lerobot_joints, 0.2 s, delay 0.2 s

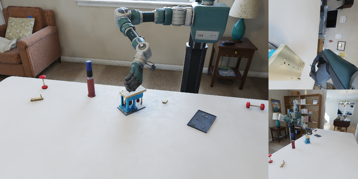R joints 92 76 -111 110 22 -48 23, 581 -401 138, 36 -65 -67, 87 49 0, 0, tips 18 40 106, 19 53 108, 7 43 71, -10 41 63, -21 39 57. Torso joints 645. Base. Camera 1442 -235 662, -85 -12 -51, -15 99 1
{"j1.pos": 92.3, "j2.pos": 75.5, "j3.pos": -111.1, "j4.pos": 110.0, "j5.pos": 21.7, "j6.pos": -47.9, "j7.pos": 23.3, "grip.pos": 0, "thumb_x.pos": 17.8, "thumb_y.pos": 40.3, "thumb_z.pos": 106.3, "index_x.pos": 18.9, "index_y.pos": 53.2, "index_z.pos": 107.9, "middle_x.pos": 6.7, "middle_y.pos": 43.1, "middle_z.pos": 70.6, "ring_x.pos": -10.2, "ring_y.pos": 41.0, "ring_z.pos": 63.4, "little_x.pos": -21.4, "little_y.pos": 39.4, "little_z.pos": 57.1, "t1.pos": 645.4, "forward.pos": 0.0, "left.pos": 0.0, "turn_left.pos": 0.0}

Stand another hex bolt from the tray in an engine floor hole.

{"j1.pos": 89.1, "j2.pos": 74.4, "j3.pos": -111.3, "j4.pos": 111.9, "j5.pos": 10.5, "j6.pos": -52.8, "j7.pos": 27.9, "grip.pos": 0, "thumb_x.pos": 17.9, "thumb_y.pos": 40.7, "thumb_z.pos": 106.3, "index_x.pos": 18.9, "index_y.pos": 52.2, "index_z.pos": 107.0, "middle_x.pos": 6.6, "middle_y.pos": 43.2, "middle_z.pos": 70.8, "ring_x.pos": -10.2, "ring_y.pos": 41.0, "ring_z.pos": 63.0, "little_x.pos": -21.2, "little_y.pos": 39.4, "little_z.pos": 56.5, "t1.pos": 645.3, "forward.pos": 0.0, "left.pos": 0.1, "turn_left.pos": 0.0}
